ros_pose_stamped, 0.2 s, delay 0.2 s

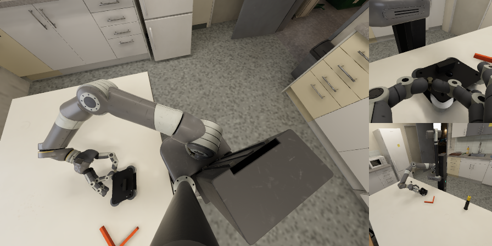R 172 430 92, -71 -58 -39, -63 78 0, 7, tips 0 -17 158, 30 95 176, 0 13 161, -30 95 176. Base. Head -30 68. Camera -11 128 757, 32 -19 -93, -50 -87 0
pose: {position: {x: 0.1722, y: 0.4297, z: 0.0922}, orientation: {x: 0.280, y: -0.786, z: 0.185, w: 0.520}}
gripper: {position: 0.0065}
thumb: {thumb_x: 0.0000, thumb_y: -0.0168, thumb_z: 0.1581}
index: {index_x: 0.0303, index_y: 0.0949, index_z: 0.1764}
middle: {middle_x: 0.0000, middle_y: 0.0130, middle_z: 0.1605}
ring: {ring_x: -0.0303, ring_y: 0.0949, ring_z: 0.1760}
base: {forward: 0.0000, left: 0.0000, turn_left: 0.000}
head: {pan: -0.524, tilt: 1.188}

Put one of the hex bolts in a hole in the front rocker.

pose: {position: {x: 0.1560, y: 0.4495, z: 0.0845}, orientation: {x: 0.275, y: -0.777, z: 0.192, w: 0.532}}
gripper: {position: 0.0000}
thumb: {thumb_x: 0.0000, thumb_y: -0.0125, thumb_z: 0.1551}
index: {index_x: 0.0303, index_y: 0.0946, index_z: 0.1765}
middle: {middle_x: 0.0000, middle_y: 0.0060, middle_z: 0.1572}
ring: {ring_x: -0.0303, ring_y: 0.0946, ring_z: 0.1758}
base: {forward: 0.0001, left: 0.0000, turn_left: 0.000}
